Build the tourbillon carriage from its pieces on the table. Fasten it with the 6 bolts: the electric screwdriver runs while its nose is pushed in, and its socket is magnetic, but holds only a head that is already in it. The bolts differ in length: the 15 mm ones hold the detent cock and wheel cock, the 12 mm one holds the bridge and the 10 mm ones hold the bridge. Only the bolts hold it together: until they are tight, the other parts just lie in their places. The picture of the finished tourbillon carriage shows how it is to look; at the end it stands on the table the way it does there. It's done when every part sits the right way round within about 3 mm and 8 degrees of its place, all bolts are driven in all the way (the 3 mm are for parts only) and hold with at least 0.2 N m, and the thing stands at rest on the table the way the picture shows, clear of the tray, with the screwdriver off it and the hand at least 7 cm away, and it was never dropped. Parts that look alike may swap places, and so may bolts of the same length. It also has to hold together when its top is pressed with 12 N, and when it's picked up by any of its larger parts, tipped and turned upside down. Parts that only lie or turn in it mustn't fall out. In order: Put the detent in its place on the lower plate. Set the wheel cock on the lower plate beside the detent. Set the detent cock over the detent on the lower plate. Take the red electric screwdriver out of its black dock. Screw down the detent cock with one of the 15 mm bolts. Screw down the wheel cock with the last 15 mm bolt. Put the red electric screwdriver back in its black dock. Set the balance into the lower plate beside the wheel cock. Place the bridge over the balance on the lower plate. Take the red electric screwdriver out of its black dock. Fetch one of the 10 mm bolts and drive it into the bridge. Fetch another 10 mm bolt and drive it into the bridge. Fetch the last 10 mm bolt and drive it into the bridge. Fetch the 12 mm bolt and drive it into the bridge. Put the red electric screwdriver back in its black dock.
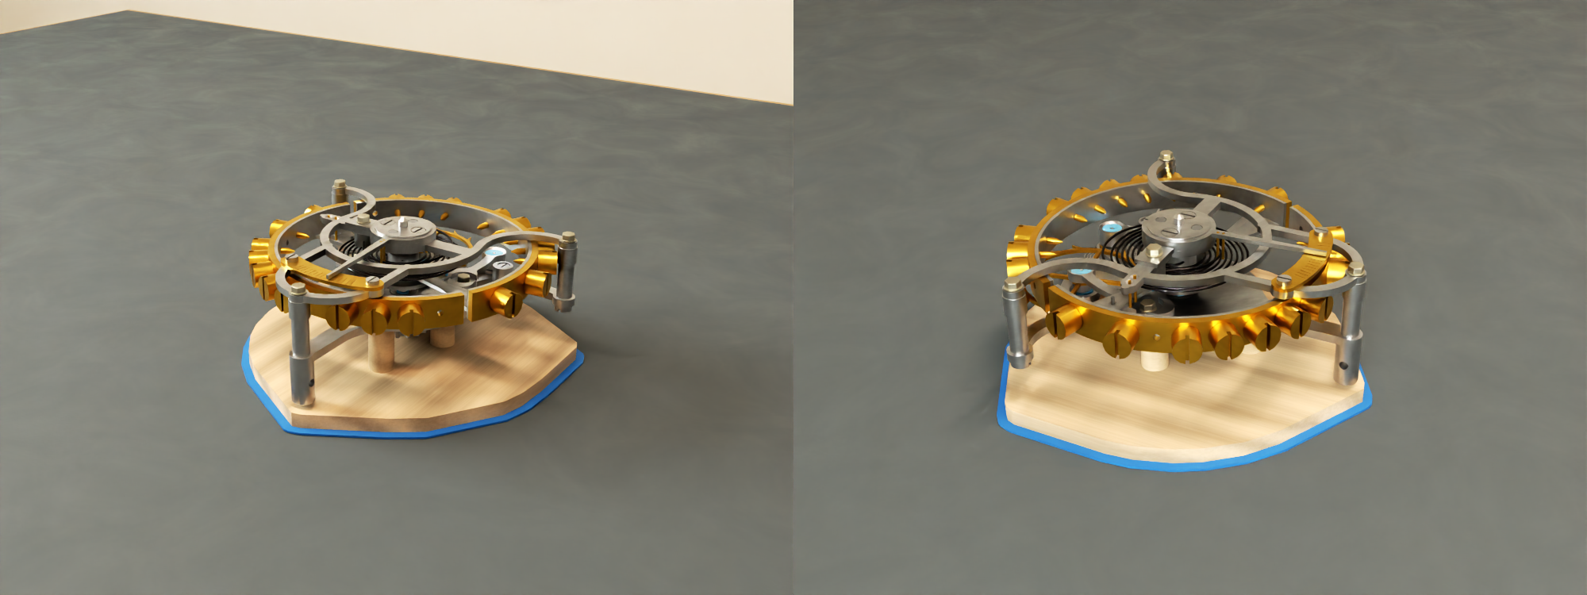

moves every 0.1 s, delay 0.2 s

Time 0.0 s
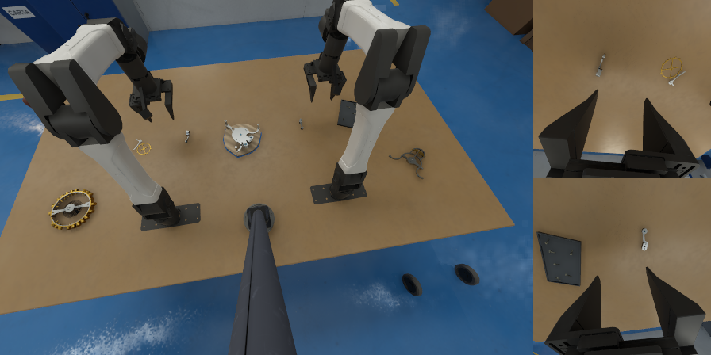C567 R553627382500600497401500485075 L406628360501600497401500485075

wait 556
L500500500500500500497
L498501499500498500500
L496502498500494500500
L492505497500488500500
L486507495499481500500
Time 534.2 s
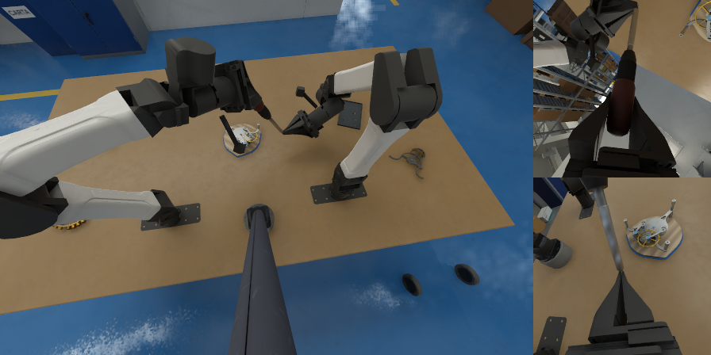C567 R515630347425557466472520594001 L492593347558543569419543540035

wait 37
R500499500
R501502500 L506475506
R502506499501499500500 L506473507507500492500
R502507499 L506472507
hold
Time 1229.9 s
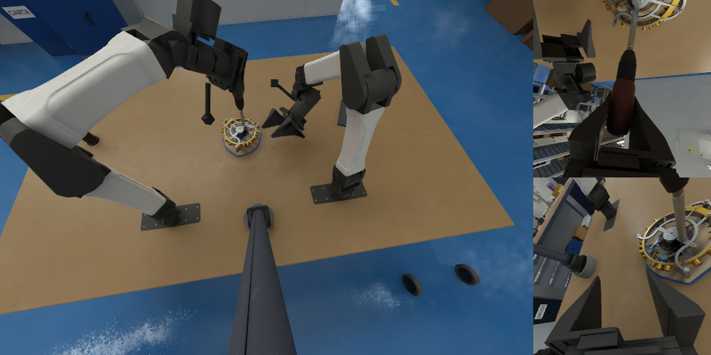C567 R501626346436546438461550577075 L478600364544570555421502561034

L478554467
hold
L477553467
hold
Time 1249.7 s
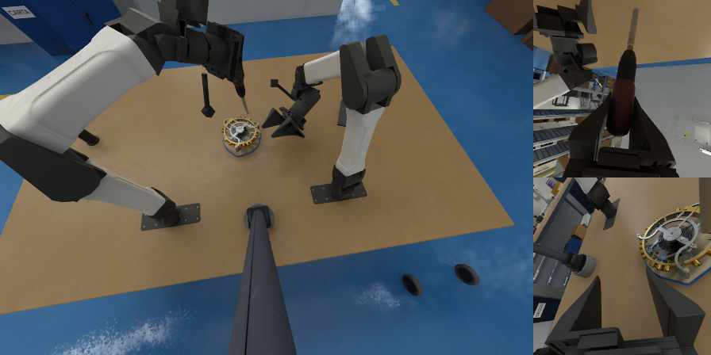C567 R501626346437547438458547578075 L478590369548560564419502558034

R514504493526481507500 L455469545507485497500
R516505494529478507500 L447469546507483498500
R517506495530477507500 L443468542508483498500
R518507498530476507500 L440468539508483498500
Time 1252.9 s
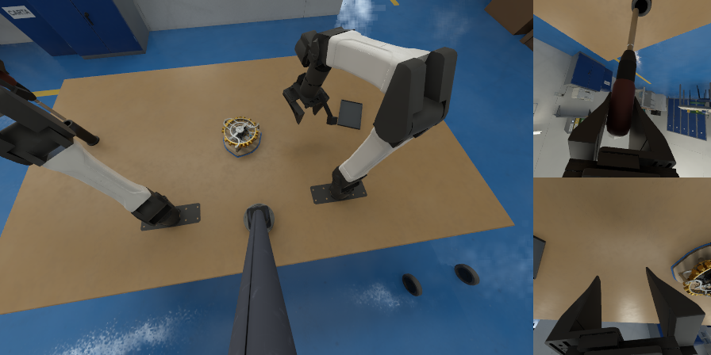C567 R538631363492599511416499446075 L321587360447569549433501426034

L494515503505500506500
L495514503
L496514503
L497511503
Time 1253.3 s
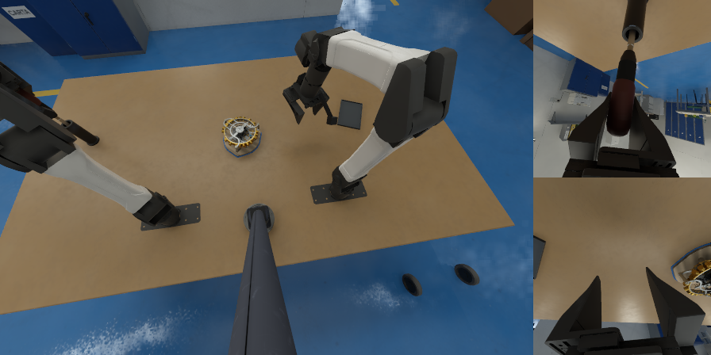C567 R538631363492599511416499446075 L320598360446568550433501426034

L498505502
L497492501
hold
hold
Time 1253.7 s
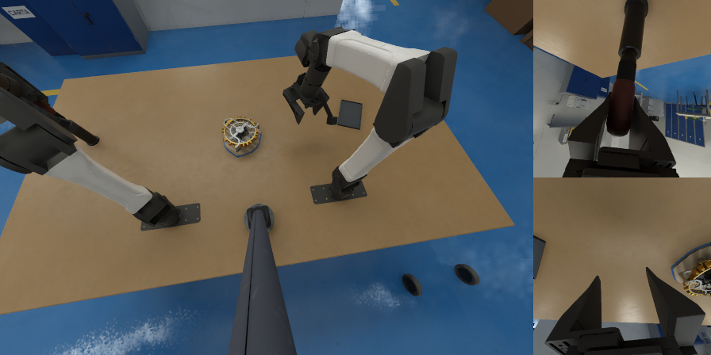C567 R538631363492599511416499446075 L320607360447569549433501426034

hold
L492473506
hold
hold
hold
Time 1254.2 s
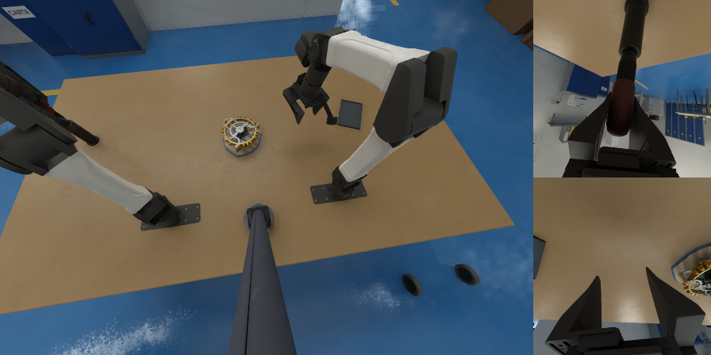C567 R538631363492599511416499446075 L321610359448571548433501426034

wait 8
L492473507
L492477506
L491481504
L492486506
L492488506
L492487506506500507500
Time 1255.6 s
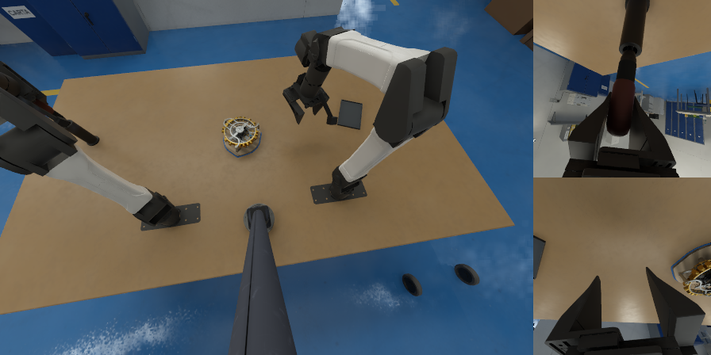C567 R538630363492599511416499446075 L321610359447570549433501426034

L493485505506500507500
L495488503504500505500
L498493500502500502500
L500497498501500500500
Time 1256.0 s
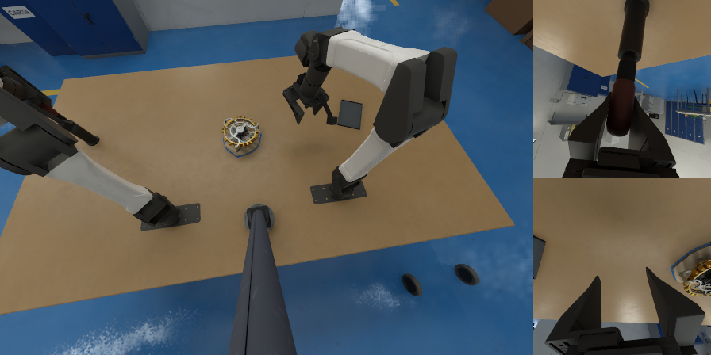C567 R538630363492599511416499446075 L320613359447570548433501426034

L502501497500500499500
L502501497
hold
L502501497499500499500
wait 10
L501501499500500500500
L500500500500500500522
hold
hold
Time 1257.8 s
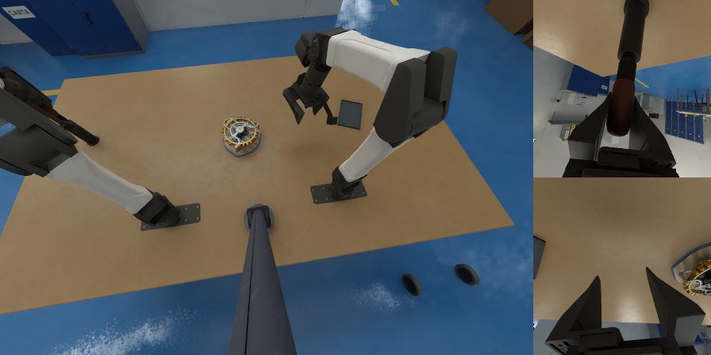C567 R538630363492599511416499446075 L321613359447570549433501426041

hold
L501499499
L503496497
L506491492
L512484488
L515480485
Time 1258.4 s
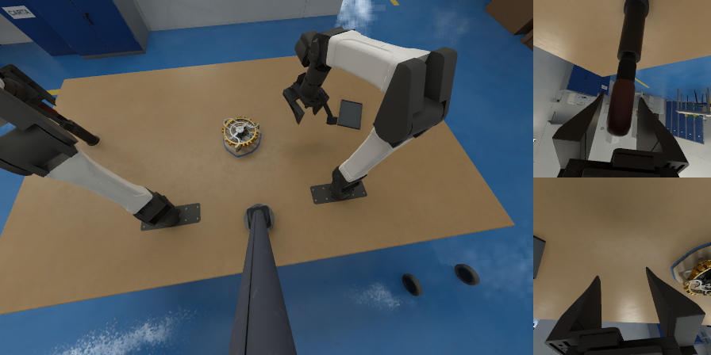C567 R538630363492599511416499446075 L321613359447570549433501426056

L514482486
L510487489
L506494493
hold
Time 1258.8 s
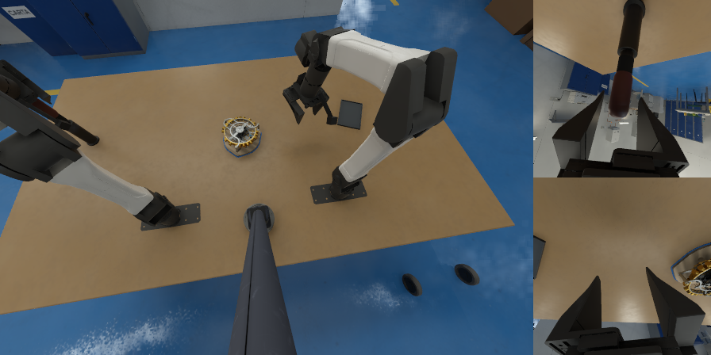C567 R538630363492599511416499446075 L325607355447569549433501426056

hold
hold
hold
hold
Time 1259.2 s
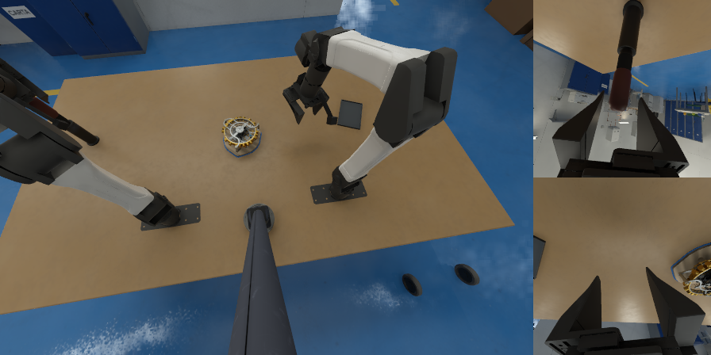C567 R538630363492599511416499446075 L326606354447569549433501425056

hold
hold
hold
hold
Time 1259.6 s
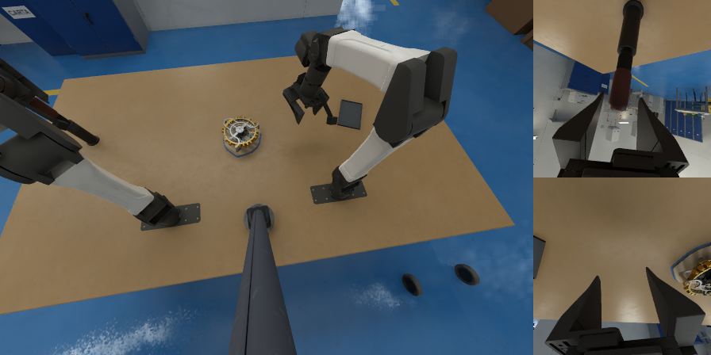C567 R538630363492599511416499446075 L326606354447569549433501425056

hold
hold
hold
hold
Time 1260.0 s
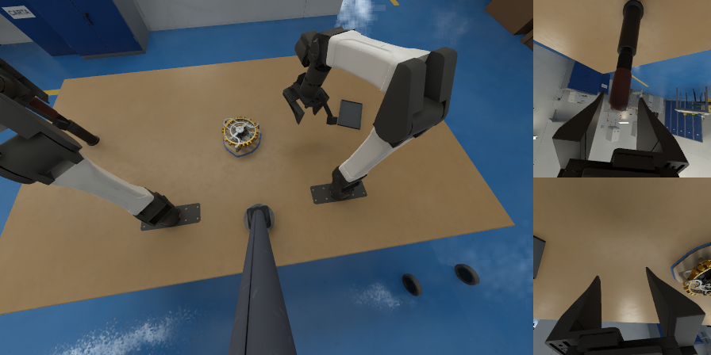C567 R538630363492599511416499446075 L326606354447569549433501425056

done
